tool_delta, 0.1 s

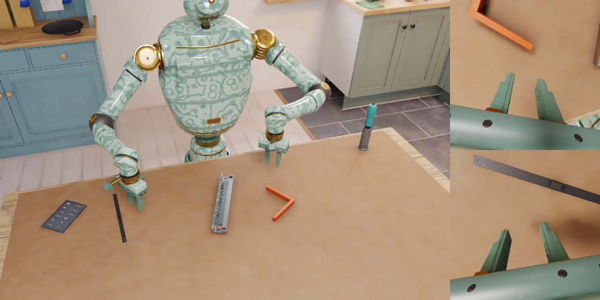R -343 1036 1071, 0 100 0, -76 0 65, 43. L 175 989 1248, 1 100 -1, -91 1 42, 31. Base. Camera 1108, -1 60 80, 100 1 0

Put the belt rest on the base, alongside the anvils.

R524533500500500532500 L500500500 B500500500
